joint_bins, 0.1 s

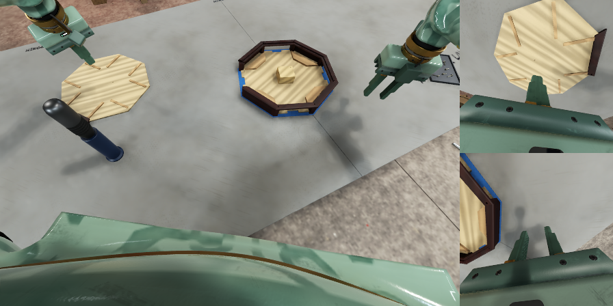R joints 81 44 -65 72 111 -115 -112, 601 -343 85, 0 2 -100, -10 -99 -2, 34. L joints 113 61 -116 79 111 -78 88, 591 477 112, 21 10 -97, -72 69 -8, 0. Torso joints 241. Base. Camera 169 8 492, 43 6 -90, 14 -99 0

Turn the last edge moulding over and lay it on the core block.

128 129 128 129 128 128 129 78 124 137 130 128 122 136 109 0 128 128 128 128
